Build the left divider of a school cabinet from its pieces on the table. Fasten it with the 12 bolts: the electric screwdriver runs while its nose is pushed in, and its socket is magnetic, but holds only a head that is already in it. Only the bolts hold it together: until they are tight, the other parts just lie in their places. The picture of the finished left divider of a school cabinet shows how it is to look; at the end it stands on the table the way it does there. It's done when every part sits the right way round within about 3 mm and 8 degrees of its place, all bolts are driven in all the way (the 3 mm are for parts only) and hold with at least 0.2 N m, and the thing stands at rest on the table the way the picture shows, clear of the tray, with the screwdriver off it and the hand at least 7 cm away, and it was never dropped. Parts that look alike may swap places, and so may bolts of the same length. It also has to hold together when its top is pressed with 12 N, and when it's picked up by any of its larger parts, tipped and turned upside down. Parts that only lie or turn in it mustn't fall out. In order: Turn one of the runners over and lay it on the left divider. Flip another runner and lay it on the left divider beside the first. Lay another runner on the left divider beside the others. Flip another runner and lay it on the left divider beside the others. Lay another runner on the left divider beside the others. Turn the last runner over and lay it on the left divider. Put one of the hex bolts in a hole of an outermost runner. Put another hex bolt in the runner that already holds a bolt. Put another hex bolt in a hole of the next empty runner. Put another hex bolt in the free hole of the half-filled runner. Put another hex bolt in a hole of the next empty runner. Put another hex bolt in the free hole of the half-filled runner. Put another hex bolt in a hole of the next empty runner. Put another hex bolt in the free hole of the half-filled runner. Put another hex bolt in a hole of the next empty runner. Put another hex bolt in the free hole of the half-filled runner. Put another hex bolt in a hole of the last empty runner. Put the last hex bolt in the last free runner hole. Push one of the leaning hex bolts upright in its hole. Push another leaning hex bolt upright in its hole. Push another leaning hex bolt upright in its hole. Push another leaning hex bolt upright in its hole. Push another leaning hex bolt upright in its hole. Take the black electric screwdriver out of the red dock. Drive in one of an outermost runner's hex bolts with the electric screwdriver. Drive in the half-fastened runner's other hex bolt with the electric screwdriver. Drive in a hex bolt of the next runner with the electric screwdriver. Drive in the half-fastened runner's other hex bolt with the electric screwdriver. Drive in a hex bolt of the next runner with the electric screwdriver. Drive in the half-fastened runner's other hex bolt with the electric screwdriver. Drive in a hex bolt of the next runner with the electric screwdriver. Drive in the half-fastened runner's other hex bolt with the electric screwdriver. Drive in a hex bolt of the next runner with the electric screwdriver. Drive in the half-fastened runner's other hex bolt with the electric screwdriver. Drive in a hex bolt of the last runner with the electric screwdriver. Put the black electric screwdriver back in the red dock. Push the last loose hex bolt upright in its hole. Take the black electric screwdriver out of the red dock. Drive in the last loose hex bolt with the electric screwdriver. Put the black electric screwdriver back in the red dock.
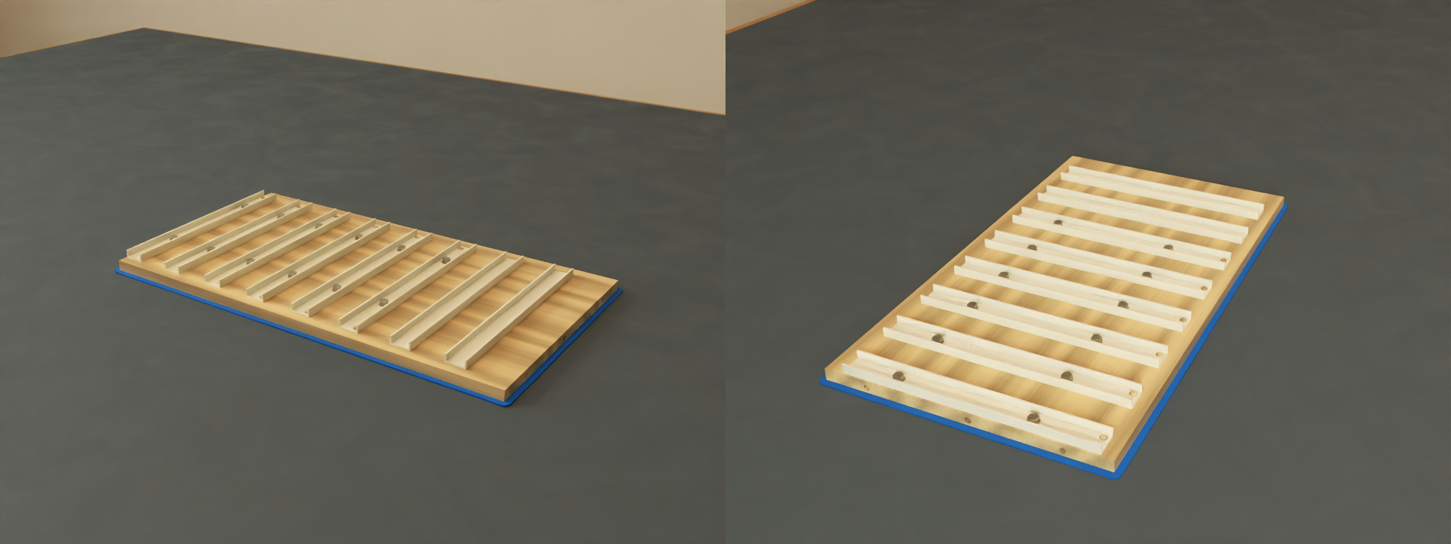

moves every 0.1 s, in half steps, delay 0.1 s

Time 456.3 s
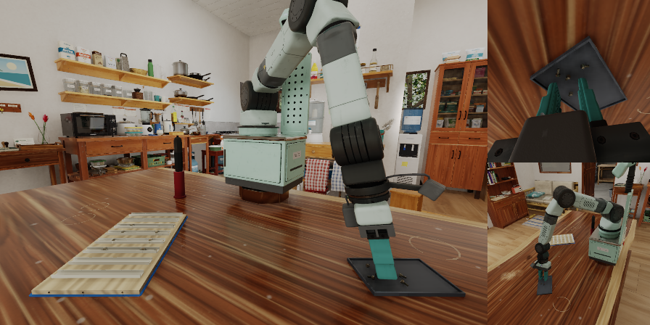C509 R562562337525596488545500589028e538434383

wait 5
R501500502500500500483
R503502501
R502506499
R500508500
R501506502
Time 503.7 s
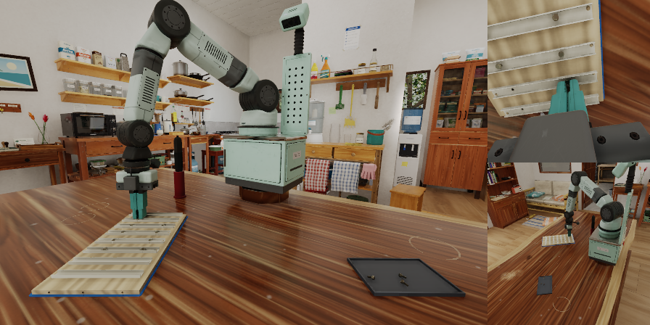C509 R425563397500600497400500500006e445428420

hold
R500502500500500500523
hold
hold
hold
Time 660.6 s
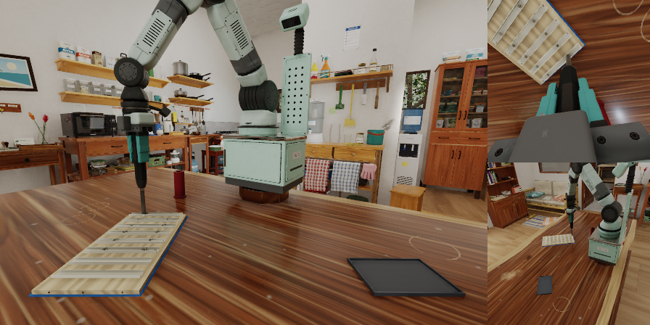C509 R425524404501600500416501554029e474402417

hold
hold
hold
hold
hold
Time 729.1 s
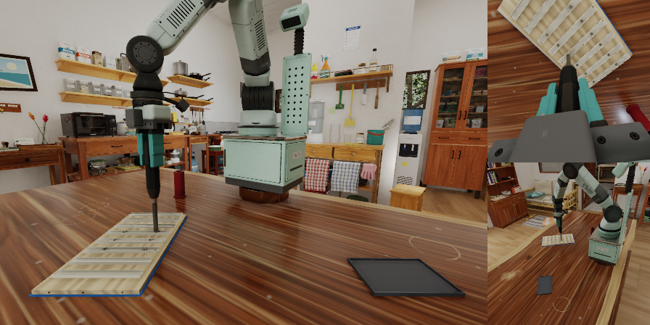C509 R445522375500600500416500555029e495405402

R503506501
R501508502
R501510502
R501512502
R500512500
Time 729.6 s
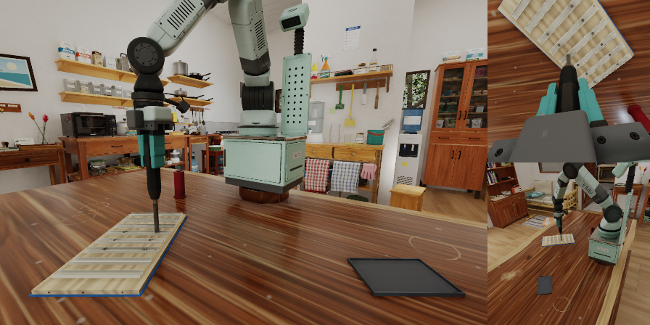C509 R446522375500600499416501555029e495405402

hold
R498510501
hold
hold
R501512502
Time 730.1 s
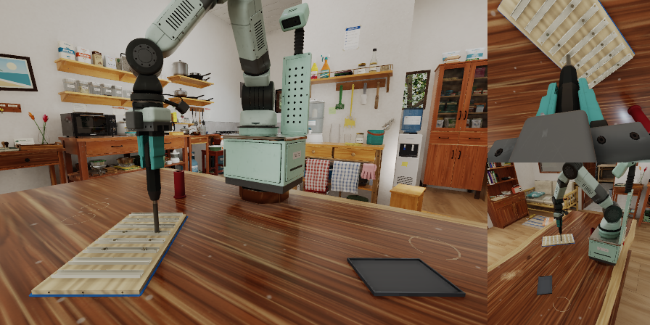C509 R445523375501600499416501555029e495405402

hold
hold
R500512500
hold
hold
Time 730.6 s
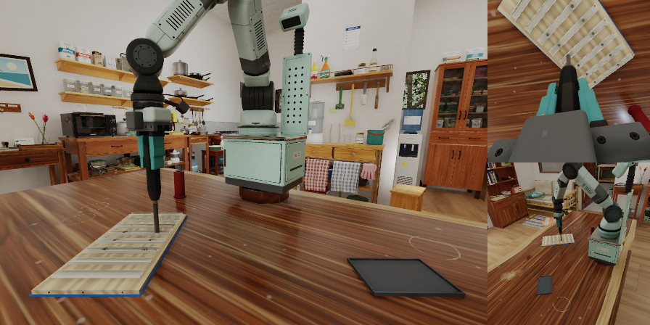C509 R446523375501600499416501555029e495405402

hold
R501512502
hold
hold
hold
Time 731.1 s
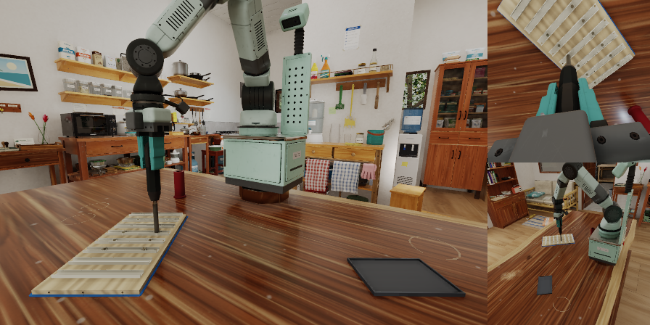C509 R445523375500600500416501555029e495405402

hold
hold
hold
hold
hold
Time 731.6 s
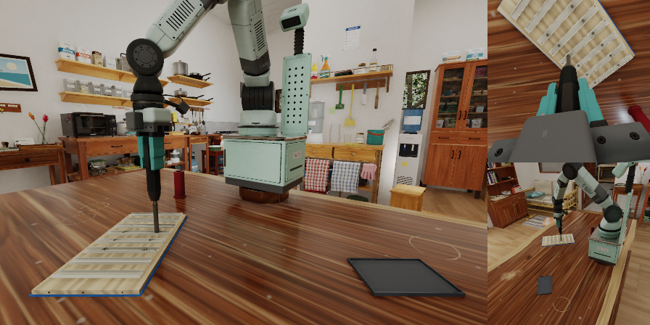C509 R445523375500600500416501555029e495405402

hold
hold
hold
hold
hold
hold
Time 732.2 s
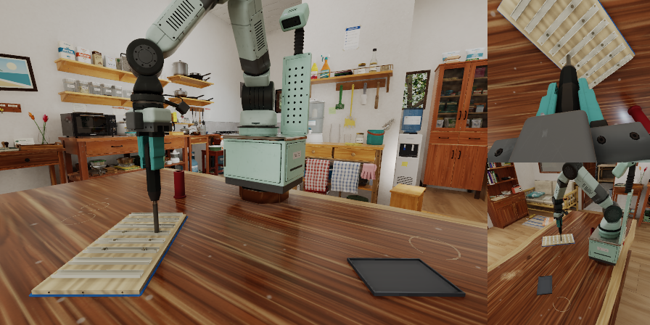C509 R445523375500600500416501555029e495405402

hold
hold
hold
hold
hold
hold
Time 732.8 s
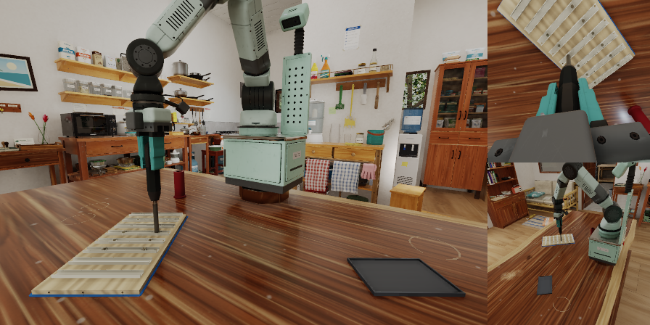C509 R445523375500600500416501555029e495405402

hold
R502510503
R502504503
R501498502
R501496502
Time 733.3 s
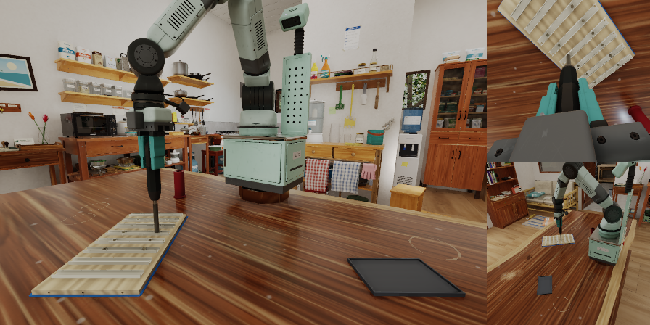C509 R446522375500600500417500555029e495405402

R502496499
hold
R500498500
R499498503
hold
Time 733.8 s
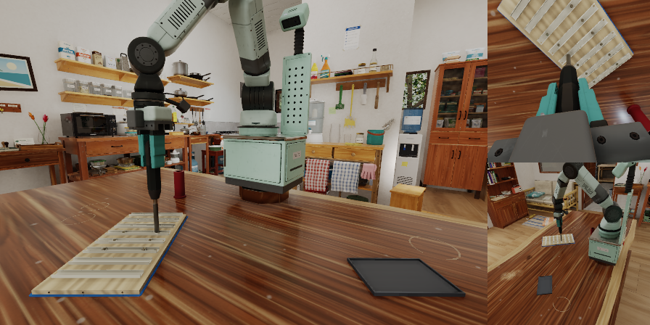C509 R446522375500600500416500555029e496405402

R499498503
hold
R501500502
hold
R502504499
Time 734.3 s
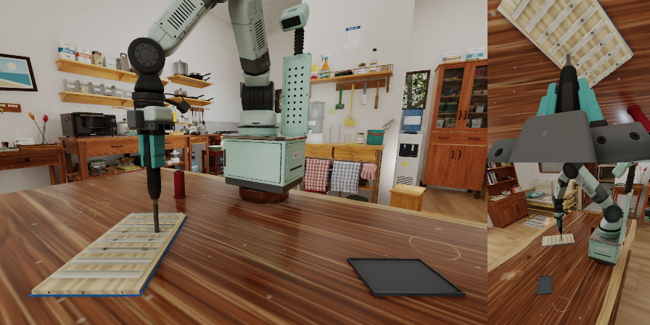C509 R446522376500600499416500555029e495404403

R502506496
R502508496
R502510499
R500510500
hold
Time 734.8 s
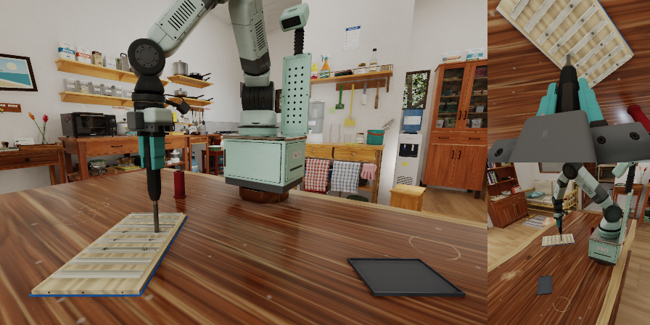C509 R446523375500600500416500555029e495405402

R500508500
hold
R500508500
R500508500
hold
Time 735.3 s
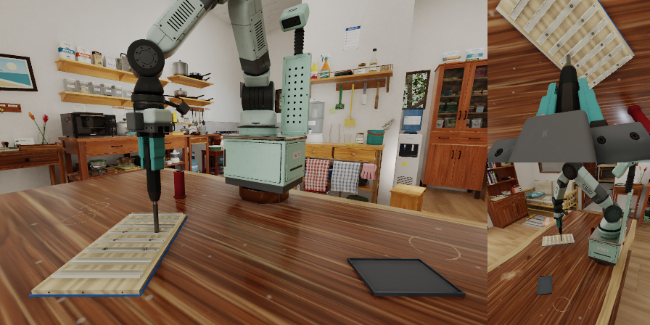C509 R445523375500600500416500555029e495405402

R501508502
hold
R500508500
R500508500
hold
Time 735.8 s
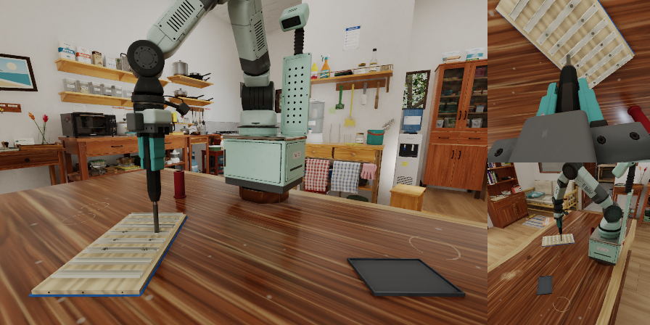C509 R445524375500600500416500555029e495405402

hold
R503508501
hold
hold
hold
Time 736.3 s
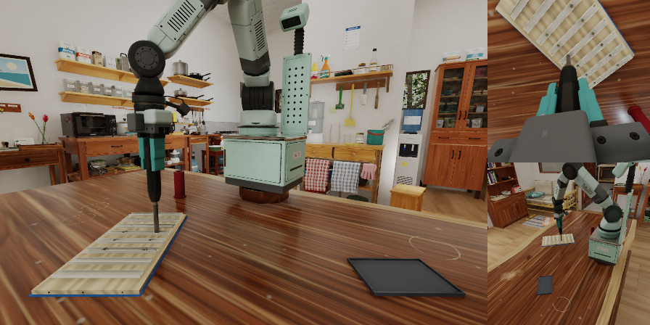C509 R446524375499600500416500555029e495405402

hold
hold
hold
hold
hold
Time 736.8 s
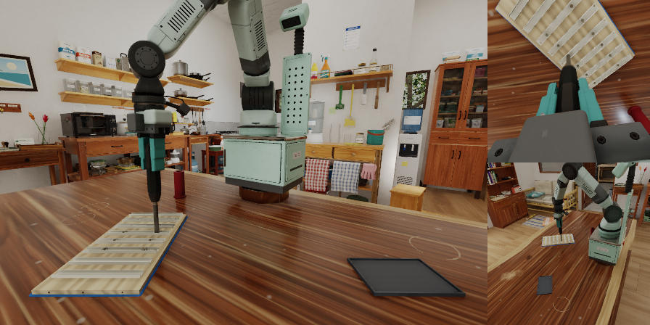C509 R446524375499600500416500555029e495405402

hold
hold
hold
hold
hold
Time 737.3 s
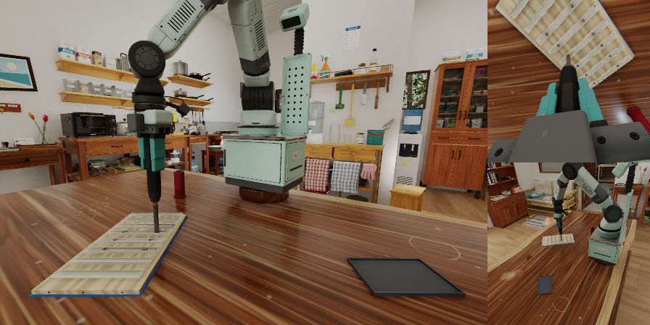C509 R446524375499600500416500554029e495405402

hold
hold
hold
hold
hold
hold
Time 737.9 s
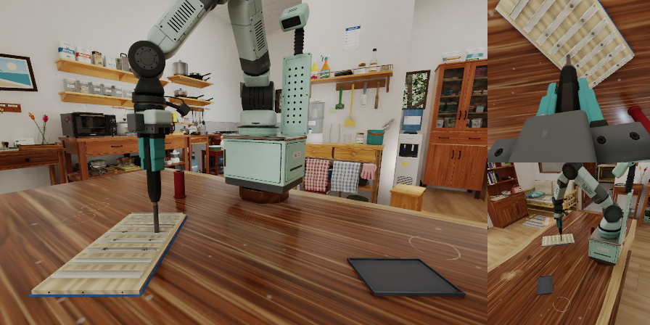C509 R446524375499600500416500555029e495405402

hold
hold
hold
R498504501501500497500
R496500500
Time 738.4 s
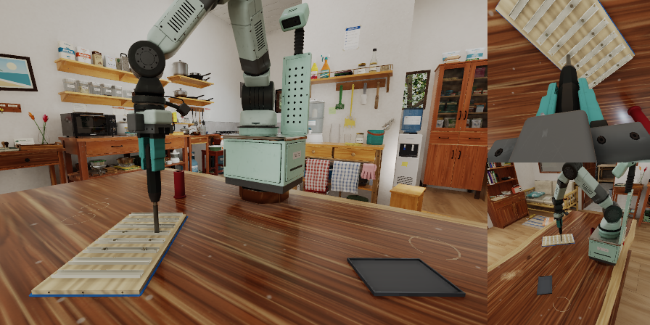C509 R445524375500600500416500555029e495406402

R485500502500500488500
R464502503501500474500
R451506504500500465500
R446510504501500462500
R445514502501500462500
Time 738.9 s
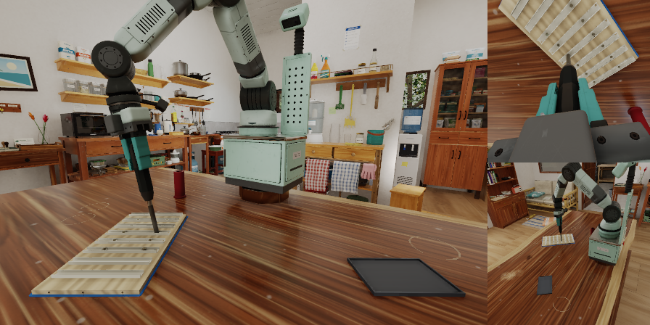C509 R437524375521598500418517555029e482410402

R446518500501500462500
R461514500501500474500
R479504501500500488500
R496496500
R502490499
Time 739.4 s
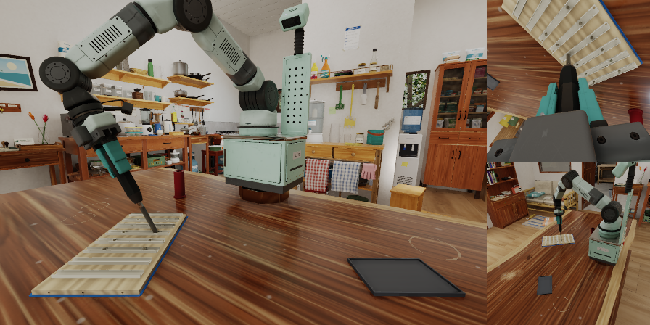C509 R428526376543590500424536555029e463425402

R502490499
hold
R500496500
hold
hold
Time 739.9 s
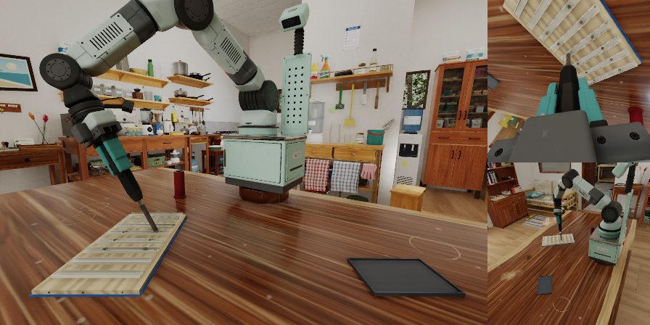C509 R428525376543590500424536555029e463424402

hold
R500498500499500498500
hold
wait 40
R499488498501500509500
R497478495501500521500
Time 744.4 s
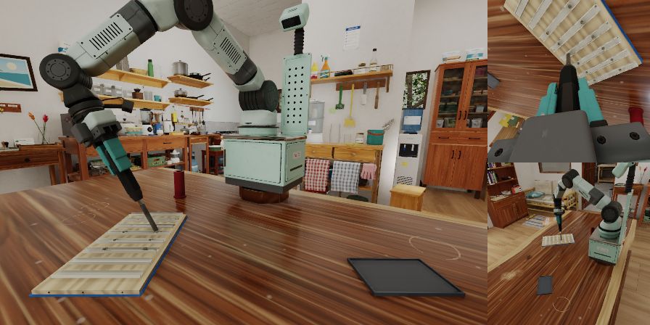C509 R428525376543590500424537554029e463424402

R497474495500500528500
R498476497501500532500
R501480495500500535500e566458493
R503486493500500535500
R502494496501500529500
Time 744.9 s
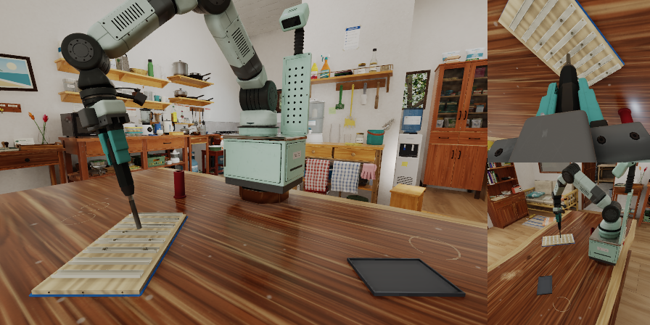C509 R428520374515599500417513555029e480412401

R503500498500500523500
R502502499499500514500
hold
hold
hold
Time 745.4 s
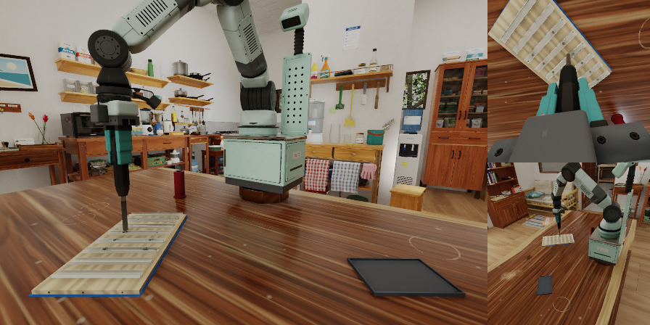C509 R428520374500600499416500555029e485410401

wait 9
R498498501
R492498507
R490500511
R490502511
R492502507
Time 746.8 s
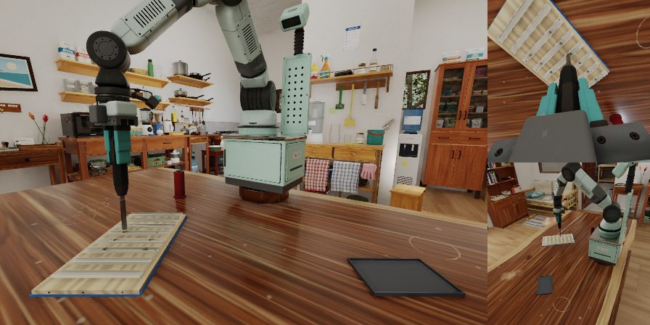C509 R426520375500600499416500555029e484410401

R493504504
hold
R498502501
R500500500
hold
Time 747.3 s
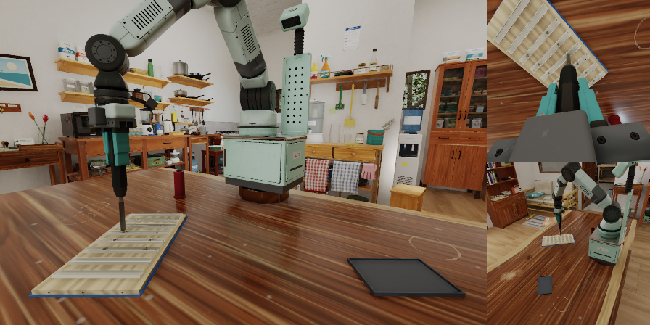C509 R425521376500600499416500555029e483410401

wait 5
R500500500
R499502498
R499502498
hold
R500500500
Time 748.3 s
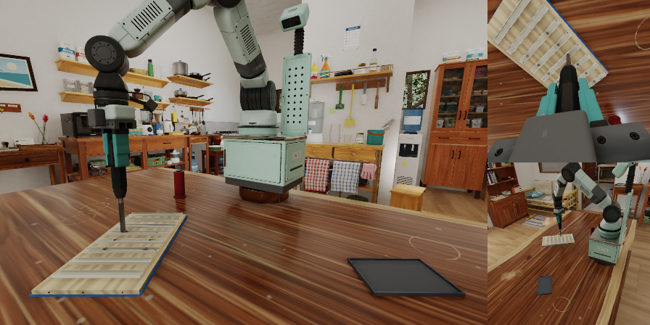C509 R425522376500600499416500555029e483411401

hold
R500502500
R500504500
R500508500
R503510501
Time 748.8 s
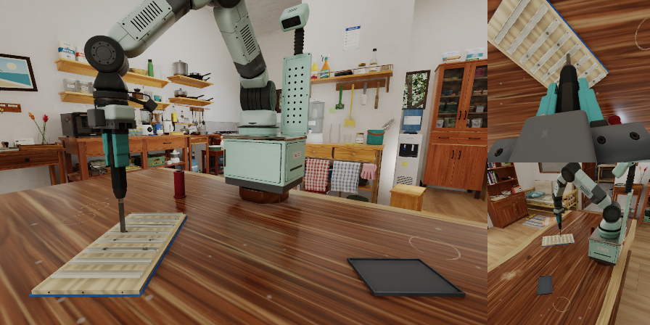C509 R425522375500600500416500555029e483411401

R503512501
R502512499
R500512500
R500510500
hold
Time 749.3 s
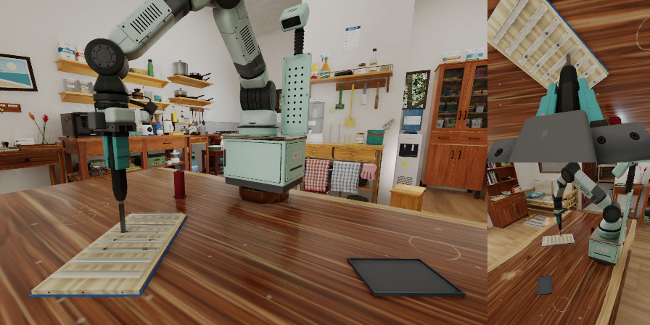C509 R425523376500600500416500555029e482412400

hold
R500508500
R501508502
hold
R502508499
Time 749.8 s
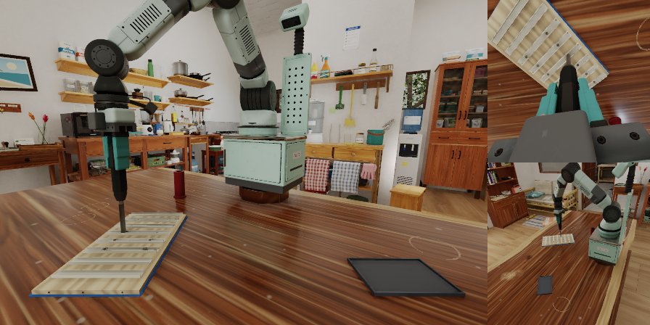C509 R425523376500600499416501555029e482412400

hold
hold
R500508500
hold
hold
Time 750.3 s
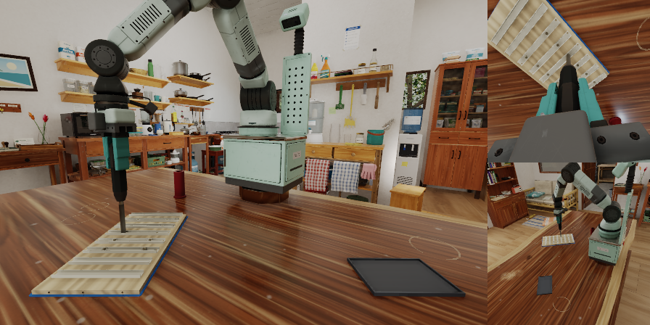C509 R425524376500600500416501555029e482412400

R502508499
hold
hold
hold
hold
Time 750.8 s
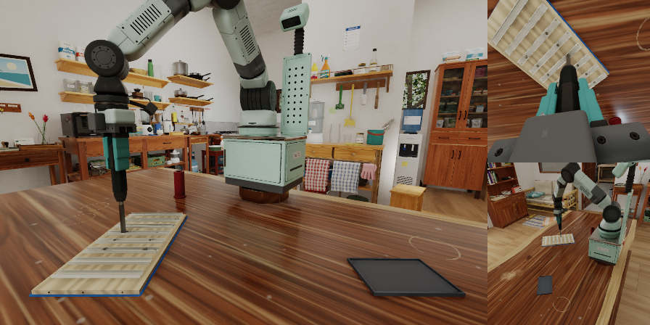C509 R425524376500600500416500555029e482412400

hold
hold
hold
hold
hold
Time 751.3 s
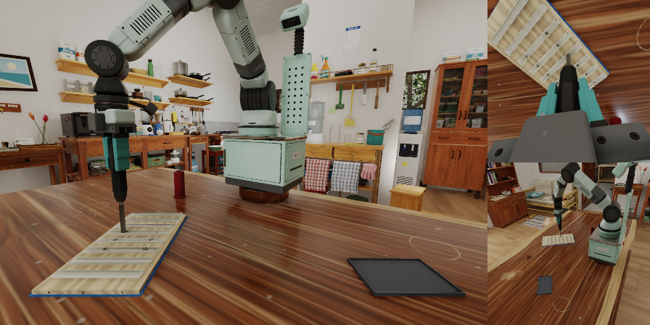C509 R425524376500600500416500555029e482412400

hold
hold
hold
hold
hold
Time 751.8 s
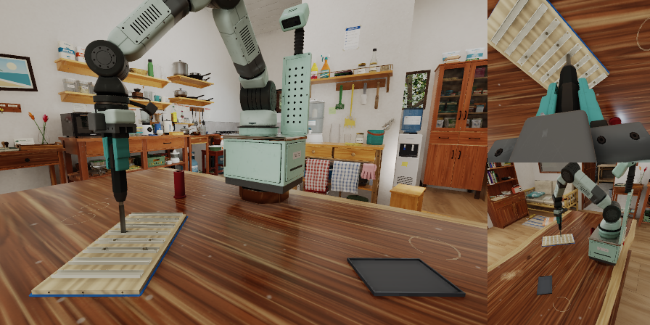C509 R425524376500600500416500555029e482412400

hold
hold
hold
hold
hold
hold
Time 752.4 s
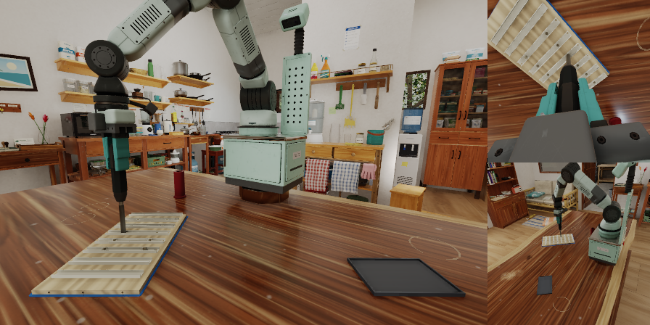C509 R425524376500600500416500555029e482412400

hold
R502504499501500502500
R503500498
R511500496502500508500
R532504495504500523500
R549508492504500535500
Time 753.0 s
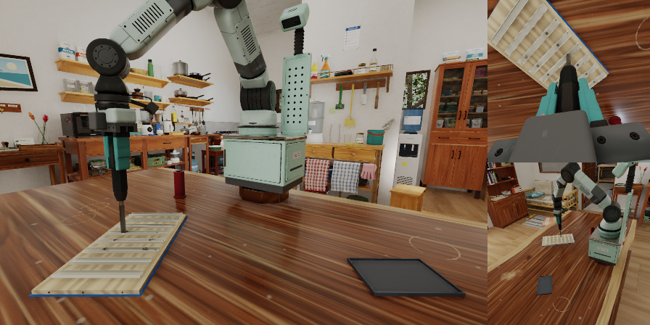C509 R427523375495600502416495555029e489411399

R554512493507500538500
R551516492506500536500
R552520494506500536500
R544516495504500530500
R522506498502500515500
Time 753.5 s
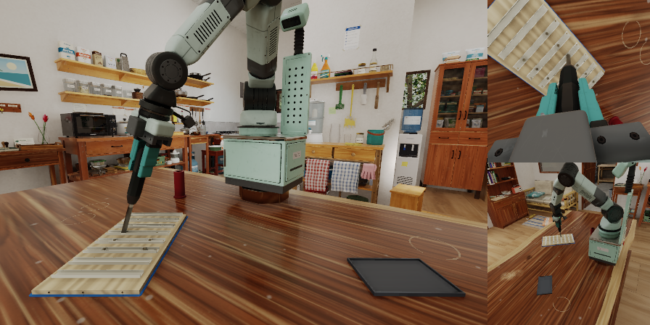C509 R441526373460592506424463553029e520415391

R505496501
R500490500
R502488499
R501492497501500502500
hold
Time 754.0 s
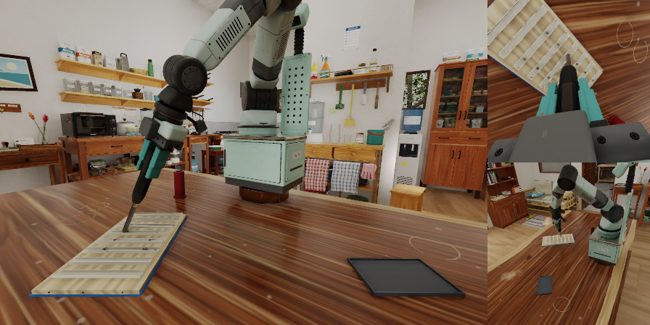C509 R443525373458590507425461554029e521415391

hold
hold
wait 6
R499494498501500497500
R501484495497500488500
R502478492497500479500
